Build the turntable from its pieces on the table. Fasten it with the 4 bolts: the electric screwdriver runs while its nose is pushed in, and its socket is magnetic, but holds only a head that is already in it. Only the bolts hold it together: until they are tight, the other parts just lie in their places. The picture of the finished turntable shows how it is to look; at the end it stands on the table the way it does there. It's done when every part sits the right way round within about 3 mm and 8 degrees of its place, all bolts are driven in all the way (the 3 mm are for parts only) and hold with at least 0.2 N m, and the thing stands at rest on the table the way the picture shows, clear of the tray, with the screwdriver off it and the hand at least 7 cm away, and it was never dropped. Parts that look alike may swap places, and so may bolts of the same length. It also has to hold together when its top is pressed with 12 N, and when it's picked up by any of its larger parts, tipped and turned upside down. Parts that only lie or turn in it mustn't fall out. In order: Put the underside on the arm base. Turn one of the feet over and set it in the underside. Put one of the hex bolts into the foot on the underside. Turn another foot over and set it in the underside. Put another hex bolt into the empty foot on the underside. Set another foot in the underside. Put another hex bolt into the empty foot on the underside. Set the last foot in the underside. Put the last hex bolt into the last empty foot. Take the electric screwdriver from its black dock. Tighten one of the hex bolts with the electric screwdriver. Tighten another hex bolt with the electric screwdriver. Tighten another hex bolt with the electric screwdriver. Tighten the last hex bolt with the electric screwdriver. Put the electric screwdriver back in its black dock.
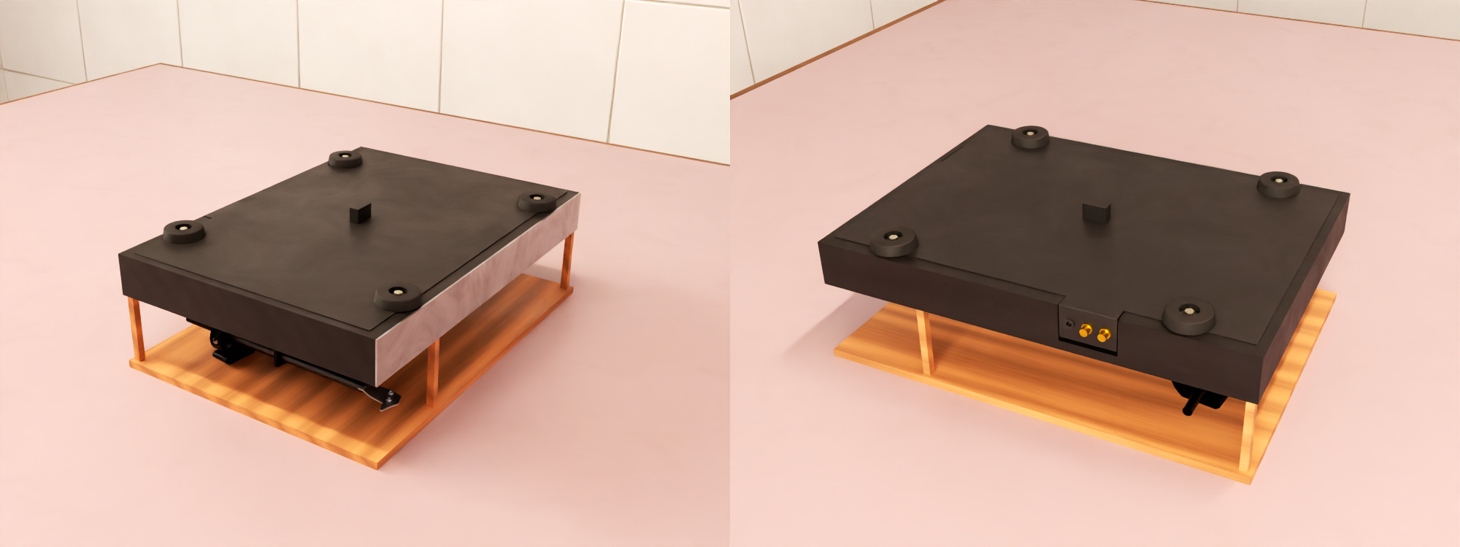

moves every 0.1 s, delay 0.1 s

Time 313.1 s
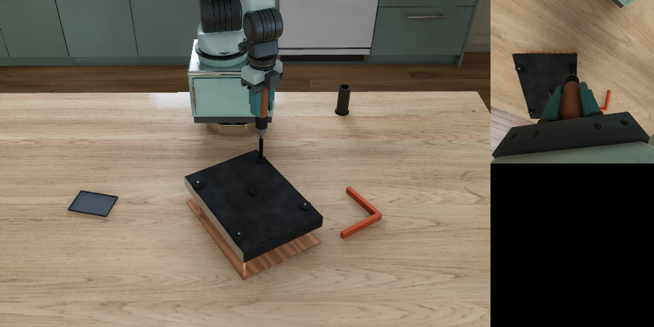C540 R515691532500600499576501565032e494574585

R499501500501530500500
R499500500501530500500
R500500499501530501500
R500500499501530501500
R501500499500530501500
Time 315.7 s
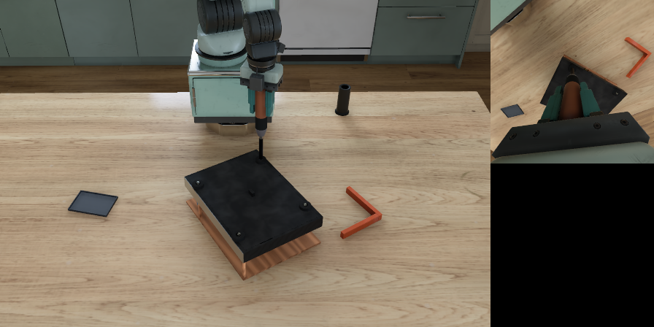C540 R515692532500600499594500466032e497574586

R500503499
hold
R501502500
R501502500
R502503500
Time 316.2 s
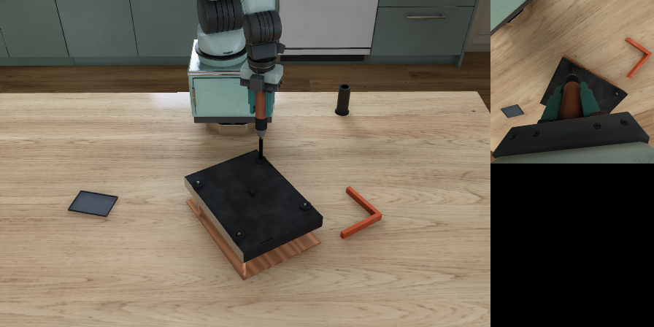C540 R515692532500600500594500466032e497574585

R501502501
R501502501
R500502502
R500503502
hold
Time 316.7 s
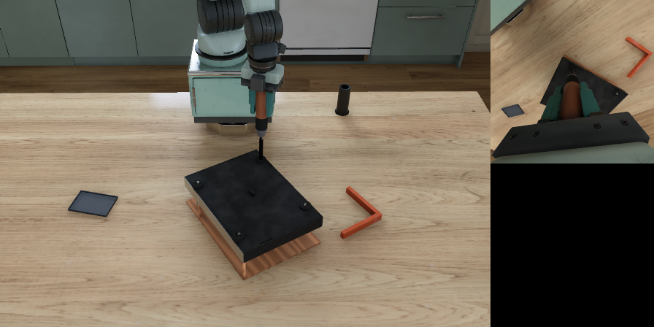C540 R515692532499600500594500466032e497574585

R499502501
R498502500
R499503500
R499503499
hold
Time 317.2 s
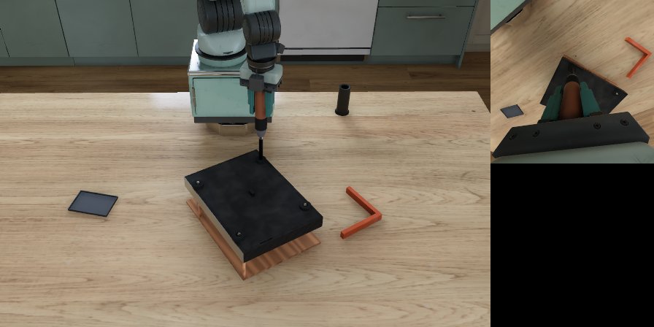C540 R515692532500600500594499466032e497574585

R500502499
R501503500
R501503501
hold
hold
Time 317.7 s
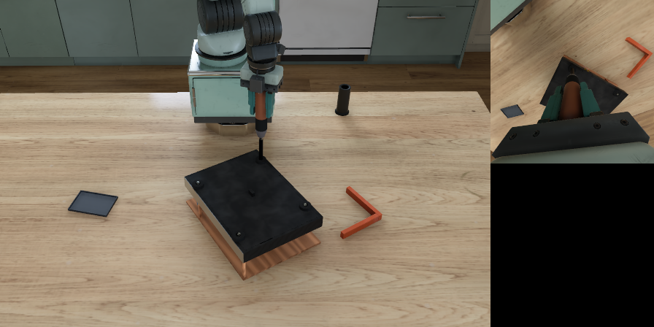C540 R515693532500600500594500466032e497574585

hold
hold
hold
hold
hold
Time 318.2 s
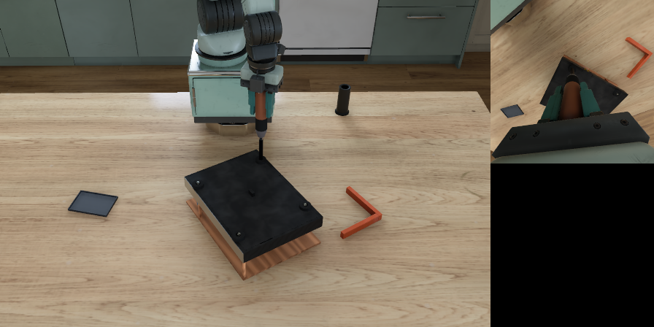C540 R515693532500600500594500466032e497574585

R500503500
hold
hold
hold
hold
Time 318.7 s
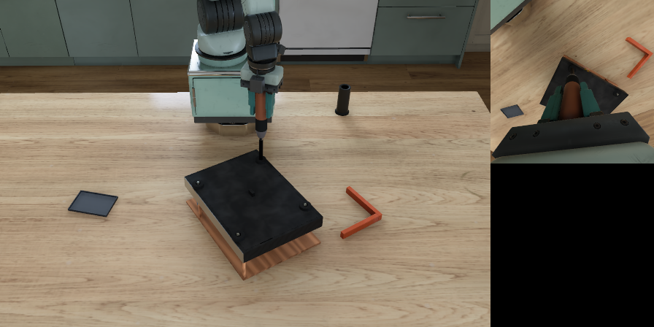C540 R515693532500600500594500466032e497574585

hold
hold
R500503501
hold
hold
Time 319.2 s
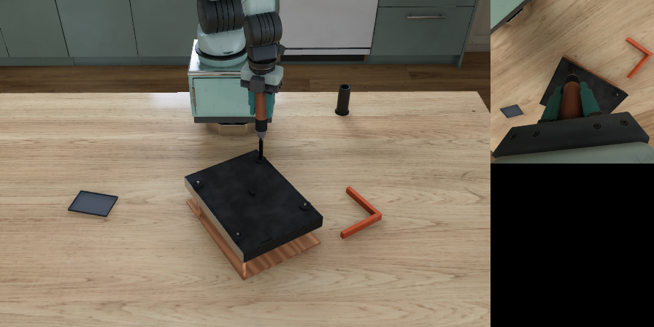C540 R515693532500600500594500466032e497574585

R500502500
hold
hold
hold
hold
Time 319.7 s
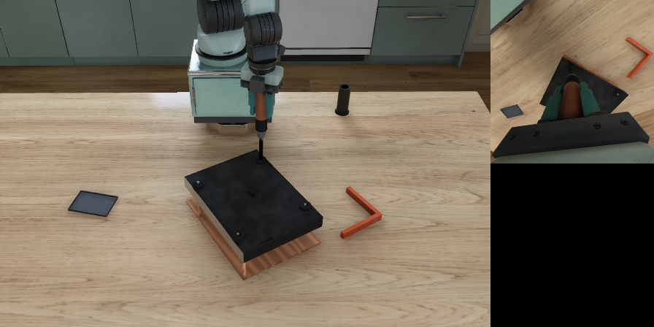C540 R515693532500600500594500466032e497574584

hold
hold
hold
hold
hold
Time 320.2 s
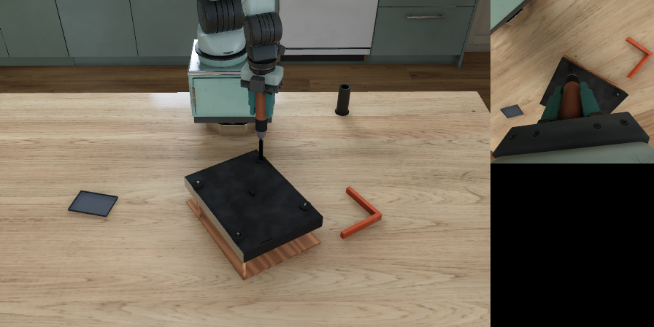C540 R515693532500600500594500466032e497574584

hold
hold
hold
hold
hold
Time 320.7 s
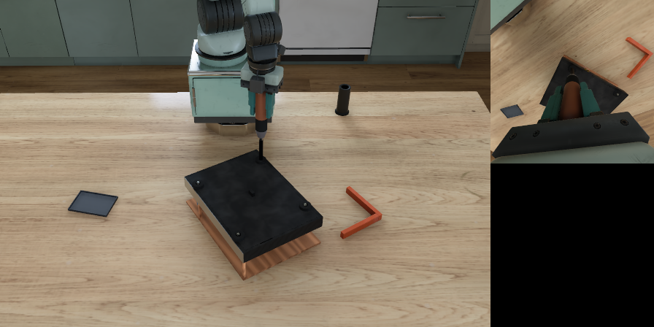C540 R515693532500600500594500466032e497574584

hold
hold
hold
hold
hold
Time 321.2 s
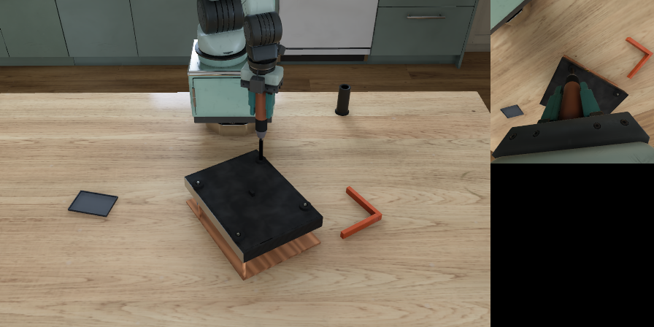C540 R515693532500600500594500466032e497574584

hold
R500499501
R500495501
R500492500
R500488500
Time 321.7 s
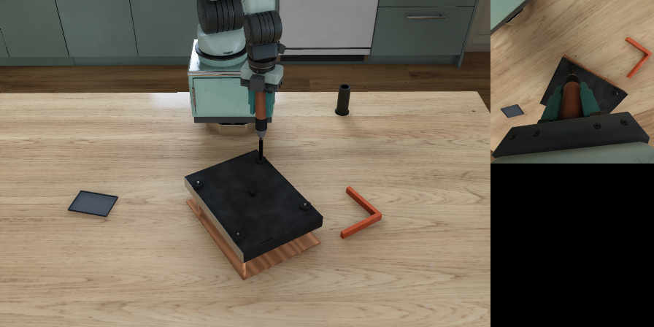C540 R515692532500600500594500466032e497574585

R497486498500501500500
R493489495500503500500
R486493491500507500500
R478497487500511500500
R469498482500515500500
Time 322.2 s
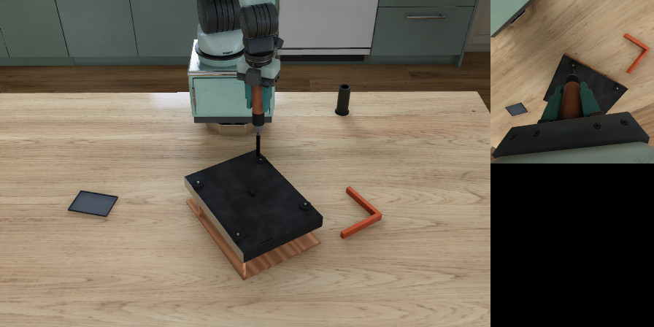C540 R512687530500600500592500461032e495573588

R462498477500518500500
R459499476500520500500
R458500475500520500500
R458500475500520501500
R459500476500519501500
